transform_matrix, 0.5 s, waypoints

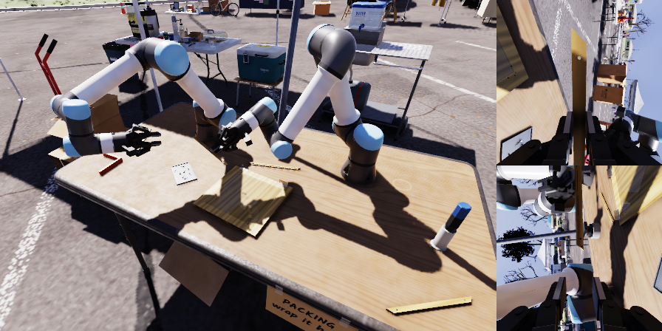R 513 -330 243, -81 56 -19, 16 -11 -98, 30. L 433 -87 220, 85 -39 -37, 33 -15 93, 13. Camera 1122 430 773, -70 -39 -60, -47 88 -3
right matrix: 0.566 0.155 -0.810 0.513 0.825 -0.109 0.555 -0.330 -0.002 -0.982 -0.189 0.243; gripper: 0.030
left matrix: 0.414 0.335 0.846 0.433 0.910 -0.149 -0.386 -0.087 -0.003 0.930 -0.367 0.220; gripper: 0.013

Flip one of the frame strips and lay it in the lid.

right matrix: 0.655 0.386 -0.650 0.460 0.756 -0.338 0.561 -0.425 -0.003 -0.859 -0.513 0.209
left matrix: 0.277 0.773 0.571 0.379 0.961 -0.221 -0.167 -0.019 -0.003 0.595 -0.804 0.164; gripper: 0.007
